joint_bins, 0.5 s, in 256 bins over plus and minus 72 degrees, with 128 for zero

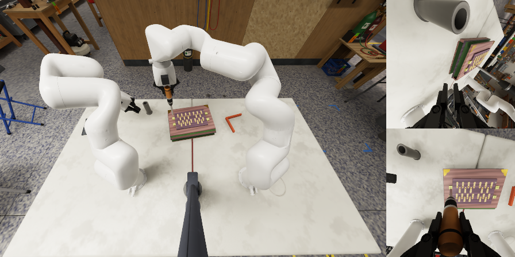R joints 35 28 23 66 -10 88 45, 444 127 321, -1 0 -100, 18 -98 -1, 31. L joints 30 26 -62 117 51 98 -37, 457 358 162, -16 -74 -66, 34 -67 66, 10. Camera -91 -1 794, 53 -1 -85, -1 -100 0

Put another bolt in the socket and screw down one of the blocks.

128 128 128 128 128 128 128 0 130 141 111 122 126 125 183 29
